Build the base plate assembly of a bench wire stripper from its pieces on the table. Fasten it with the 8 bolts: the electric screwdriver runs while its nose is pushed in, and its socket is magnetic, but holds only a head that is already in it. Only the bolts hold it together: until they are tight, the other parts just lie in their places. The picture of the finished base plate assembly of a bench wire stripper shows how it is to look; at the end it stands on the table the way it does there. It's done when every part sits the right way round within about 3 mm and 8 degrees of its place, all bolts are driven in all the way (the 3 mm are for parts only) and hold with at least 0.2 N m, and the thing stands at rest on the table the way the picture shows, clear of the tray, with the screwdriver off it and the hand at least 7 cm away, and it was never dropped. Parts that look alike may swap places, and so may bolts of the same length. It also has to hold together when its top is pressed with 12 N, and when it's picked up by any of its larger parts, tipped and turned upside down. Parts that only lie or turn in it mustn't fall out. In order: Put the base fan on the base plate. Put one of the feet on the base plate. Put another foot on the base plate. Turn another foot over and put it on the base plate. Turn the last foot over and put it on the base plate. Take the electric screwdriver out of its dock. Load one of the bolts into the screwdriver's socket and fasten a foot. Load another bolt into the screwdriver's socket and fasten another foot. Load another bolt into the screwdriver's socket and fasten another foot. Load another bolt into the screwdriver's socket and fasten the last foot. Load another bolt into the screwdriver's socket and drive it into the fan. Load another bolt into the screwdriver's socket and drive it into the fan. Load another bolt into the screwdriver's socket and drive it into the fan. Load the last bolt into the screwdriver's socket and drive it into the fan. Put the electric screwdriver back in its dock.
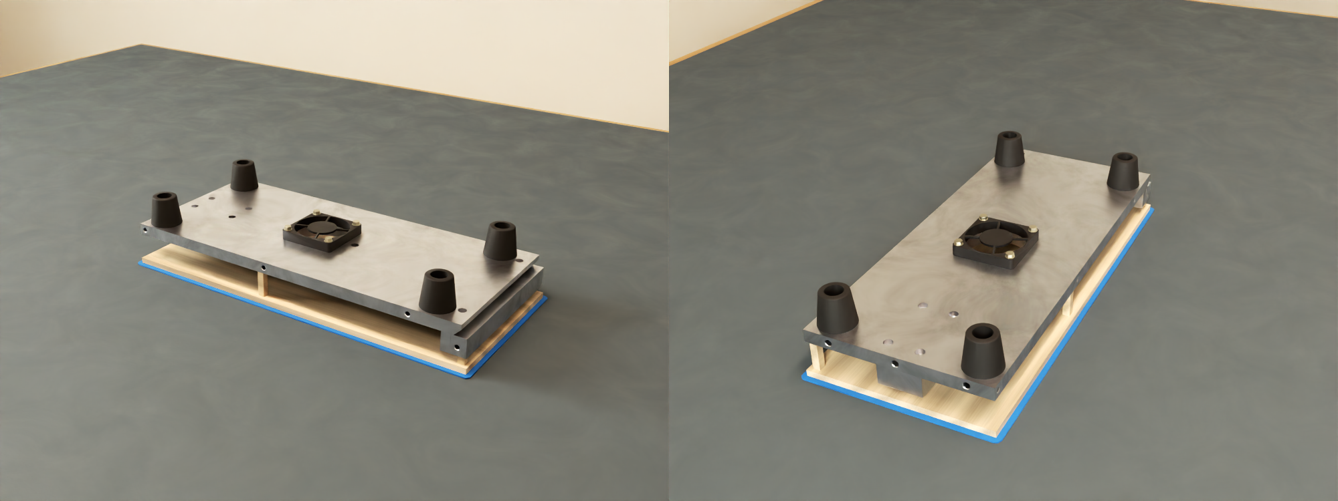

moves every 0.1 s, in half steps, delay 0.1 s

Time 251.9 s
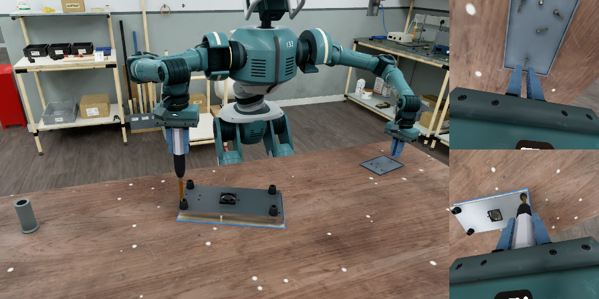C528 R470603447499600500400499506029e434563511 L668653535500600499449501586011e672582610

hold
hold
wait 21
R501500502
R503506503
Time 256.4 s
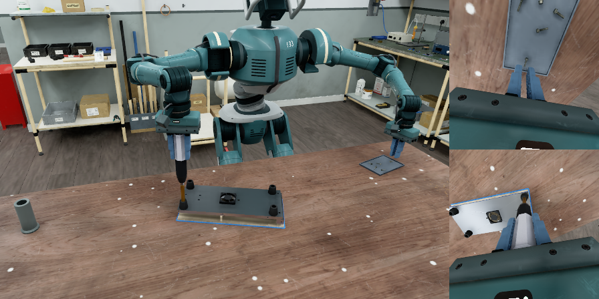C528 R471609448499600499400499506029e434564512 L668653535500600499449501586011e672582610

hold
hold
hold
R498508501e505540496
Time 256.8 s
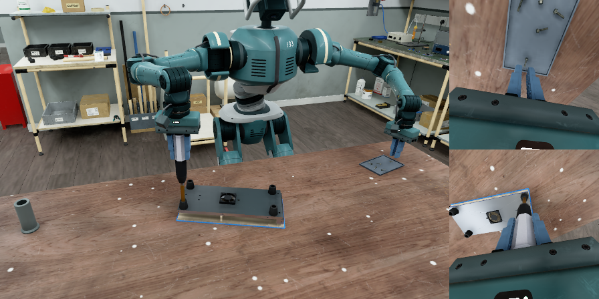C528 R471609448499600500400499506029e434564511 L668653535500600499449501586011e672582610

Le500500500
Re502520499
hold
R500512500
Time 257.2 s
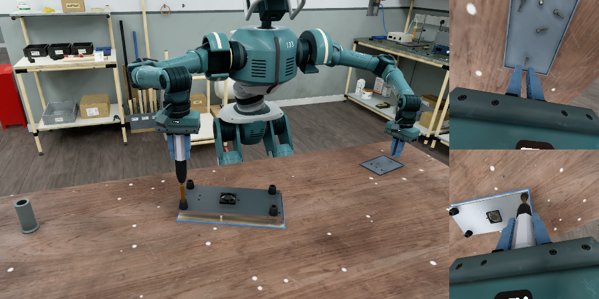C528 R471609448499600500400499506029e434568511 L668653535500600499449501586011e672582610

hold
hold
hold
hold
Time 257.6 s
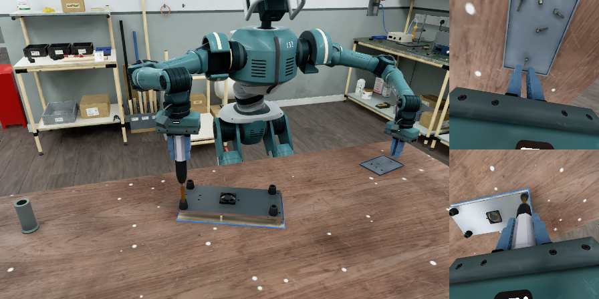C528 R471610448499600500400499506029e434569511 L668653535500600499449501586011e672582610

hold
R498510501
hold
hold
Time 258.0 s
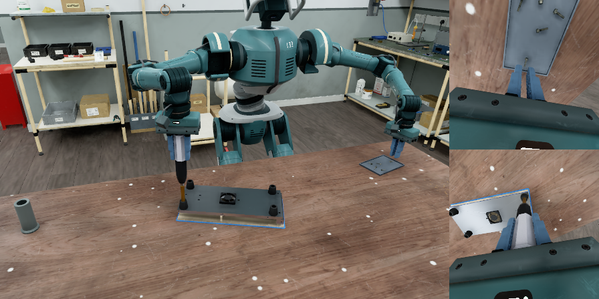C528 R471610448499600500400499506029e434569511 L668653535500600499449501586011e672582610

hold
hold
R500510500
hold
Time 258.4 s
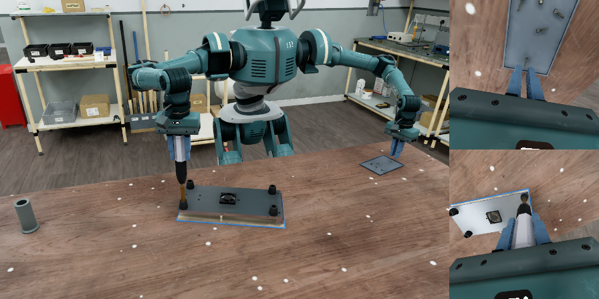C528 R471610448499600499400499506029e434569511 L668653535500600499449501586011e672582610

hold
hold
hold
hold
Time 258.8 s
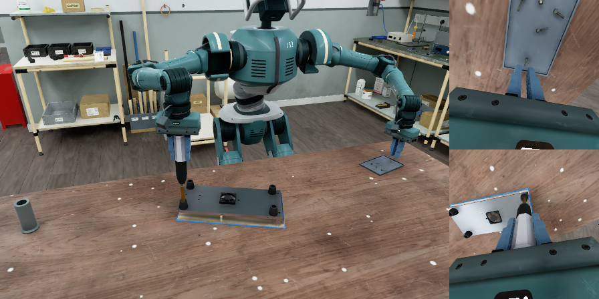C528 R471610448499600499400499506029e434569511 L668653535500600499449501586011e672582610

R497510499
hold
hold
hold
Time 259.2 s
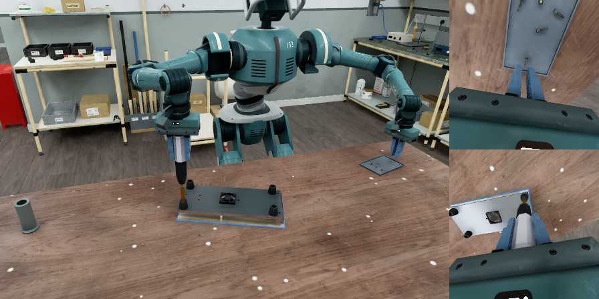C528 R471610448500600500400500506029e434570511 L668653535500600499449501586011e672582610

hold
R500510500
hold
hold
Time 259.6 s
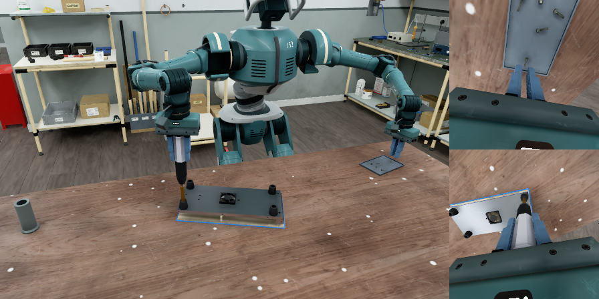C528 R471610448499600500400499506029e434570511 L668653535500600499449501586011e672582610

hold
hold
hold
R498510501
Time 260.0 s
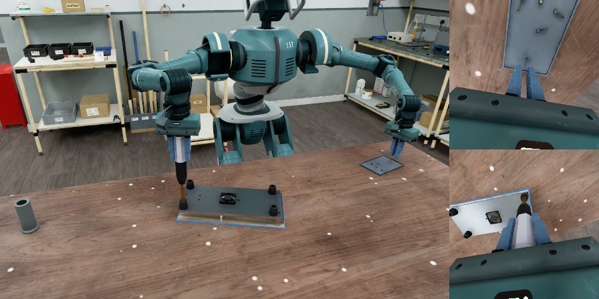C528 R471611448499600500400499506029e434570511 L668653535500600499449501586011e672582610

L500502500
L498510501500496500500
L496516501500494500500
L496520501500494500500
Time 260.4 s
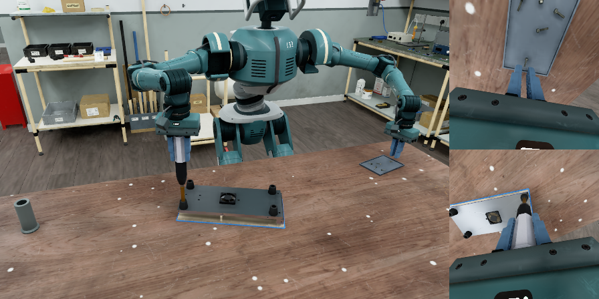C528 R471611448499600499400499506029e434570511 L668654535500600499449501586011e672583610

L498520501500494500500
R500510500 L498516501
L500510500
L500508500
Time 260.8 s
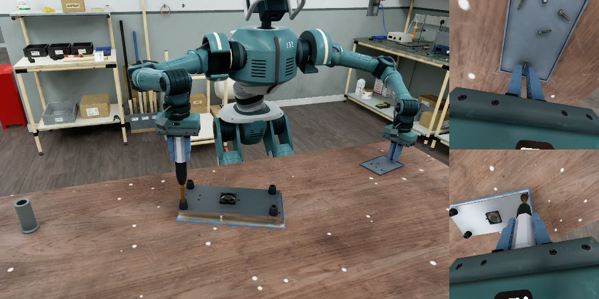C528 R471611448499600499400499506029e434570511 L667658535500600499445501584011e671584609

L500506500
L500504500
L500504500
hold
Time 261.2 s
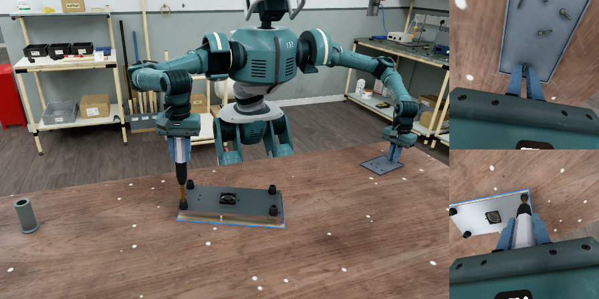C528 R471611448499600499400499505029e434570511 L668659535500600499445501584011e671584609

L499504498502500499497
hold
L499502498
L498502501500500500497
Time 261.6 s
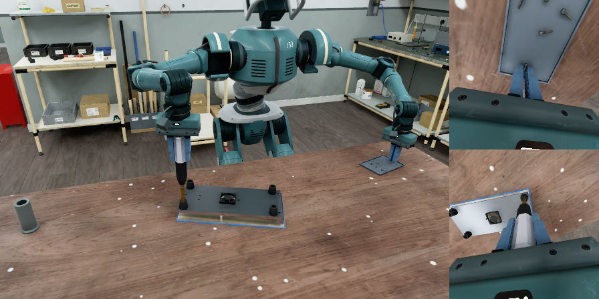C528 R471611448499600499400499506029e434570511 L668659535500600499445501584005e671585609

hold
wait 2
L500500500
L500500500501500502507
hold
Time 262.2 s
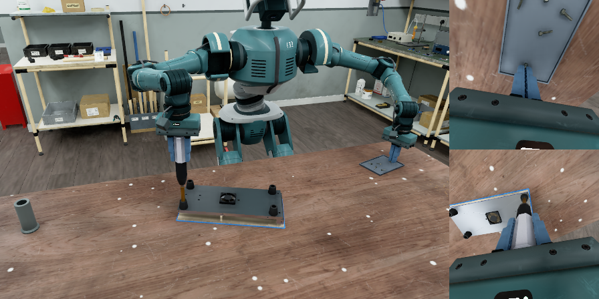C528 R471611448499600499400499506029e434570511 L667659535500600499445501584002e671585609

hold
hold
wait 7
L500498500
R500500500 L497480499
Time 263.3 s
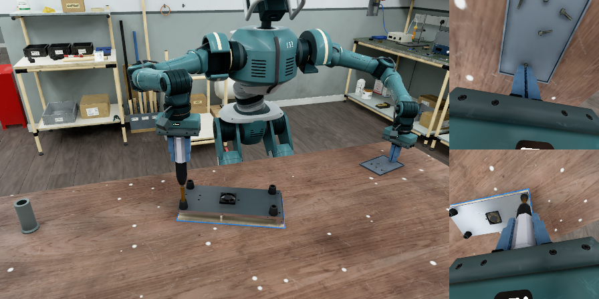C528 R471611448499600499400499506029e434570511 L668659535499600499445500584002e671585609

R500490500 L495462497499502503500
R500482500 L490452495500502506500
R500470500 L479456492499504511500
R500448500 L457466482498508521500
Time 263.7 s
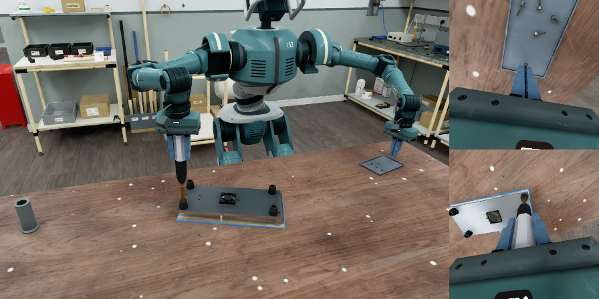C528 R471609448499600500400499506029e434569511 L666652534497600499446499584002e672582610

R502430499 L434474471500512532500
R502412499e512462490 L411478464498516539500
R505404503e512446492 L399478461497518543500e488542462
R518410511e511438496 L394476456498518545500
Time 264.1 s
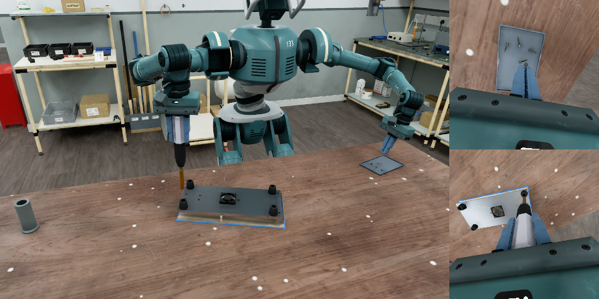C528 R471596448499600500400499506029e437565509 L653646529477597499454490588002e671585605

R533426519e512444498 L391480453498518547500
R562450529e511448501 L397476453494516546500
R582480539e512462498 L399480459489514545500
R594494544e519472494 L400482463489514545500
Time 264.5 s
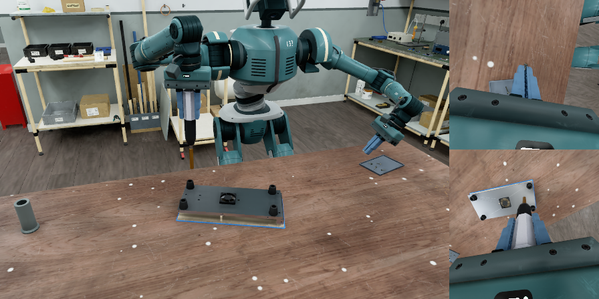C528 R481580453499600500400499506029e439552508 L628641519443582502473480594002e667595595

R598496542e526474490 L404480462489514545500
R596496545 L401478460489512545500
R596496549 L399478461487512546500
R593498548 L396478458487510546500
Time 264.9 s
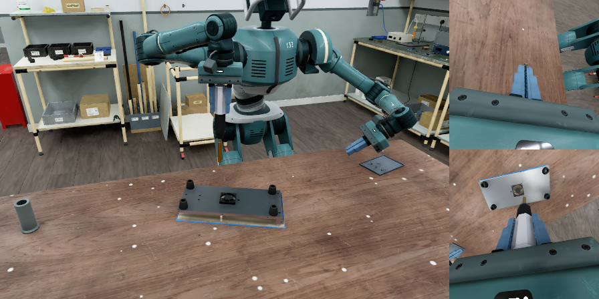C528 R498580461498600499400498506029e444547506 L610637511423563502487481597002e661606586

R589500543 L397478455486506547500
R587500543 L401476454485506545500
R588498545e548480480 L406474456485504545500
R590498545 L417476464486504540500
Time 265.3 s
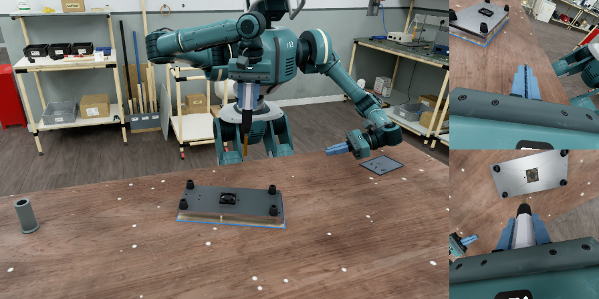C528 R520580472498600500400499506029e453545502 L586631501405530503500490600002e649616576

R589500543 L432482471488504533500
R592504540 L451486478491502524500
R594504537 L470490486495500516500
R597500540 L488494495
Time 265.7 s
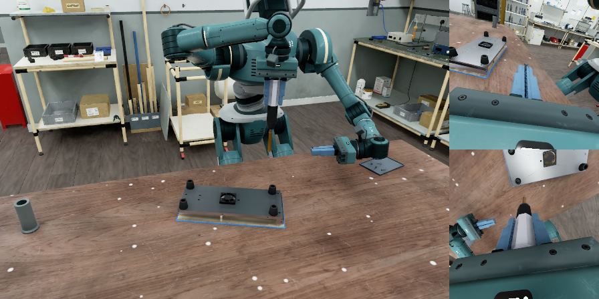C528 R539581480498600500400498506029e466541498 L574627495400509504504499600002e638622568

R603498545 L496498499
R601498547
R597498547
R584498540
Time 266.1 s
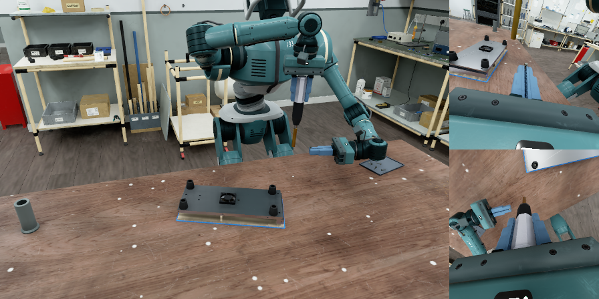C528 R560581490498600500400498506029e484539496 L573626495400507504504499600002e636623568

R569500531e564488509
R547498521
R527496512
R512496505
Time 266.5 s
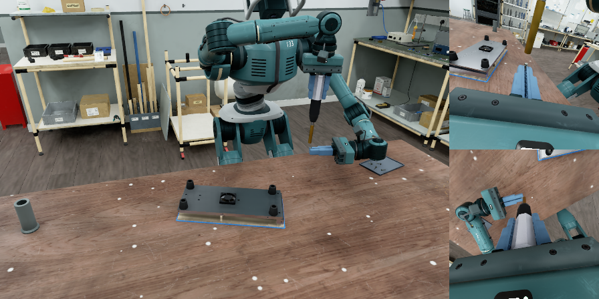C528 R573581496498600500400499506029e498537497 L573626495400507504504499600002e636623568

hold
R500498500
hold
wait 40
R500502500
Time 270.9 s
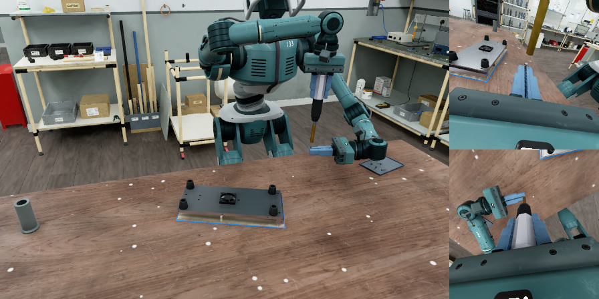C528 R574581496499600500400499506029e499536497 L573626495400507504504499600002e636623568

R500506500
R498514501
R498518501
R500520500
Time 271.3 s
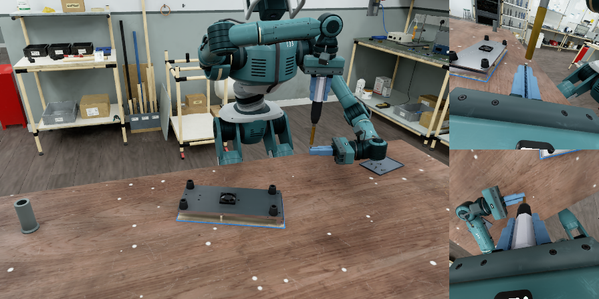C528 R574583496499600500400499506029e499537497 L573626495400507504504499600002e636623568

R500520500
R500520500
R500520500
R500512500
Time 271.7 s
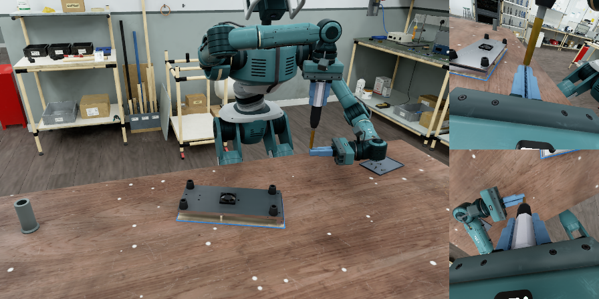C528 R574587496499600500400499506029e499539496 L573627495400508504504499600002e636623568

R500504500 L500492500499500503507
hold
R498506501
R498508501
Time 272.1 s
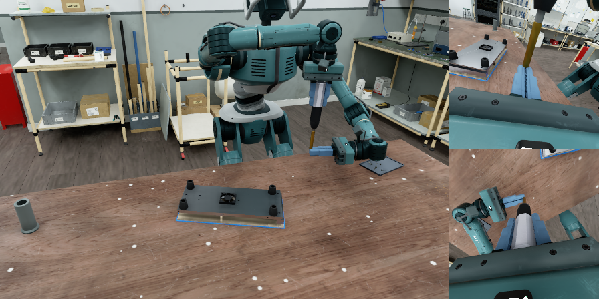C528 R574587496499600500400499506029e499539496 L573627495400507504504499600002e636623568

R500508500
hold
hold
R498508501
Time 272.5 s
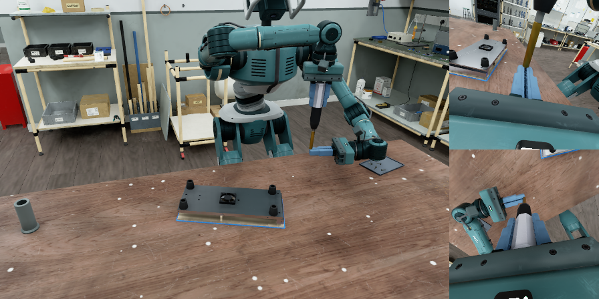C528 R574588496499600500400499506029e499540496 L573627495400507504504499600003e636623568

L499494498501500502507
hold
hold
L500496500
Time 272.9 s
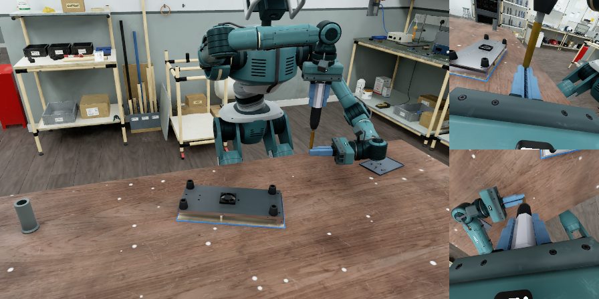C528 R574588496499600499400499506029e498540496 L573627495400508504504499600003e636622568

hold
hold
hold
hold
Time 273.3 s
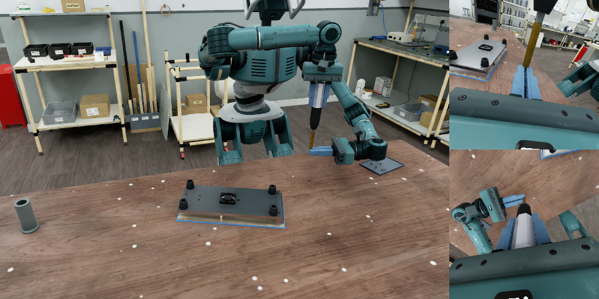C528 R574588496499600499400499506029e498540496 L573627495400507504504499600003e636623568

hold
hold
hold
Re503518495
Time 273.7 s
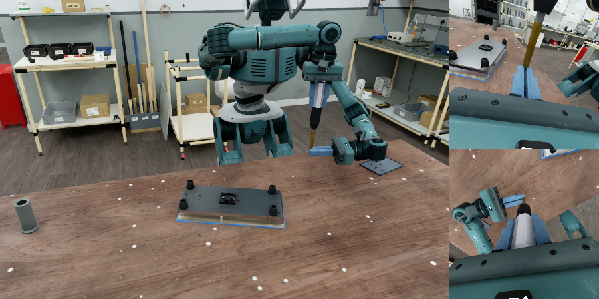C528 R574588496499600499400499506029e498540496 L573627495400507504504499600003e636623568

hold
R500508500
L500496500
L500496500
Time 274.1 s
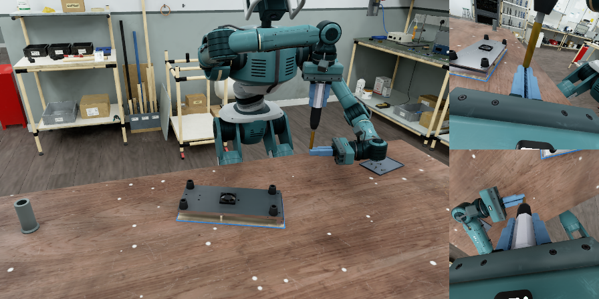C528 R574588496499600499400499506029e499541496 L573627495400507504504499600003e636623568

hold
hold
hold
hold
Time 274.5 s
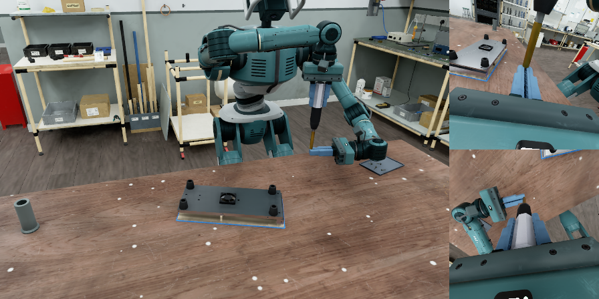C528 R574588496499600499400499506029e499541496 L573627495400507504504499600003e636623568

hold
R500502500
R500494500 L498496501499500503514
R500496500 L500498500499500503511
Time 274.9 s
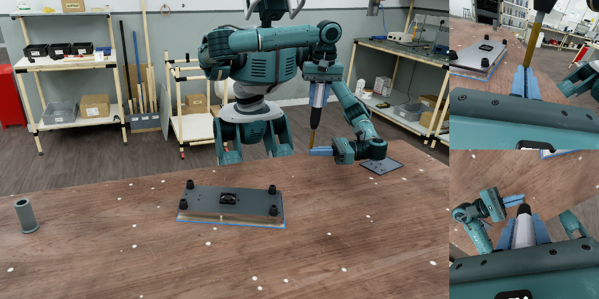C528 R574587496499600500400499506029e499541496 L573627495400507504504499600003e636623568

R500500500
hold
R498500501 L501500502
R484500497 L519498500
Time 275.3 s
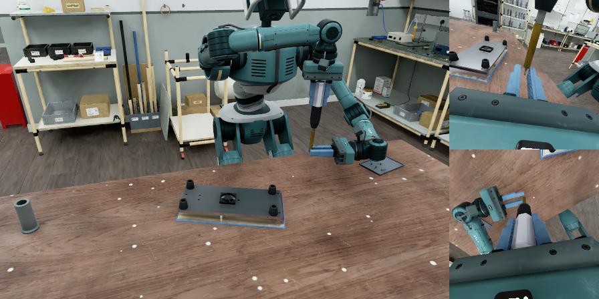C528 R574587496499600500400499506029e499541496 L573626495400506504504500600014e636623568

R464502493 L541496497502500499497
R436502489 L556500499507500496500
R414502488 L558502503512498492500
R407502484 L552506511524494484500
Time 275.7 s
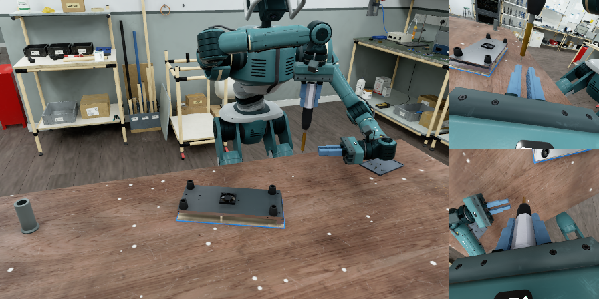C528 R564588494499600499400499506029e492542495 L581626494400508504504497600011e639621568

R410504481 L547510516538492475500
R414506479 L548516525551490469500
R414506479 L554520531560486464503
R409506479 L560520536564478458500
